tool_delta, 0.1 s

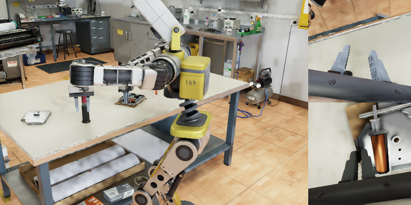R -165 695 1792, 0 100 0, 40 0 92, 8. L -330 566 1342, 0 100 0, -98 0 -22, 38. Base. Camera 730, 0 37 93, 100 -1 0

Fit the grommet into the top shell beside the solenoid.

R500498501500500500492 B500500500
